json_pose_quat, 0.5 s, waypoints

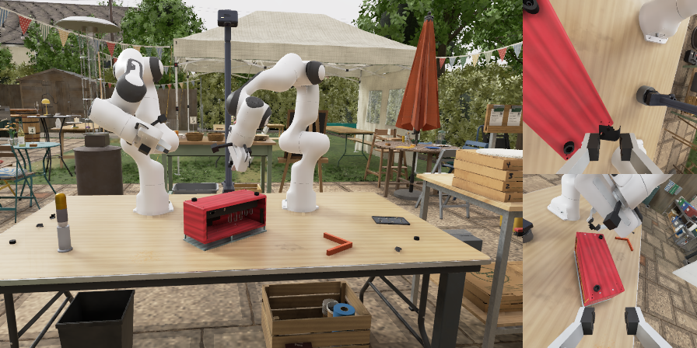R 442 -244 1111, -4 86 -51, 89 27 37, 32. L 346 0 1036, -39 -25 -88, -88 -17 44, 21. Camera 1767 -82 1281, -97 14 -19, 13 99 2
{"right": {"position": [0.442, -0.244, 1.111], "rotation": [0.274, -0.444, -0.747, -0.412], "gripper": 0.032}, "left": {"position": [0.346, 0.000, 1.036], "rotation": [0.228, 0.760, -0.604, -0.078], "gripper": 0.021}}

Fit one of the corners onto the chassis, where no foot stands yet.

{"right": {"position": [0.474, -0.358, 1.108], "rotation": [0.214, -0.417, -0.805, -0.364]}, "left": {"position": [0.275, 0.044, 1.006], "rotation": [-0.009, 0.867, -0.496, 0.047], "gripper": 0.019}}
